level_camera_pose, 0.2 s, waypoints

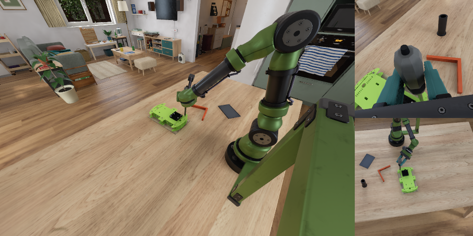R 51 358 578, 6 50 87, 100 0 -7, 36. Camera 553, 0 67 74, 100 0 0
R513590395506550587600500493036

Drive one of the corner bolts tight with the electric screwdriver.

R513590394506550587600500493000
